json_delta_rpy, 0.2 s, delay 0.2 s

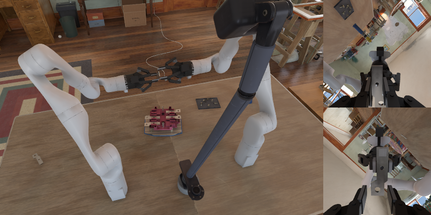R 422 9 365, -2 100 0, -71 -2 -71, 37. L 446 54 327, 0 -100 0, 71 0 71, 19. Camera -408 223 989, 68 -17 -71, -25 -97 -1

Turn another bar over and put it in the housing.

{"left": {"grip": 0.16}}
